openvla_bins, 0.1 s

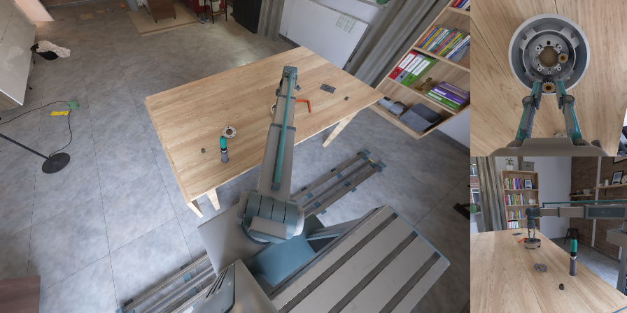R 301 -344 1060, 0 52 86, 27 82 -50, 26. Base. Camera 844, 0 -52 -85

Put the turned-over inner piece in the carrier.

128 131 132 128 128 128 39 128 128 128
